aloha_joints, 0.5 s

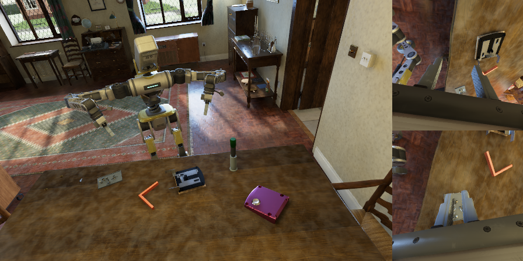R joints 84 94 -72 124 -76 76 -74, 363 -330 283, 28 31 -91, 92 19 35, 16. L joints 68 71 -53 115 -82 83 -73, 422 254 280, 22 -36 -91, 86 -36 35, 55. Torso joints 420. Base. Camera 1565 -173 987, -79 24 -57, 36 93 -11
[1.189, 1.237, -0.928, 2.006, -1.438, 1.456, -1.275, 0.50, 1.468, 1.642, -1.254, 2.156, -1.318, 1.330, -1.297, 0.15, 0.420, 0.000, 0.000, 0.000]

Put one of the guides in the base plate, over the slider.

[1.193, 1.226, -0.928, 2.002, -1.439, 1.461, -1.280, 0.50, 1.465, 1.661, -1.252, 2.159, -1.307, 1.322, -1.306, 0.15, 0.420, 0.134, -0.017, -0.245]
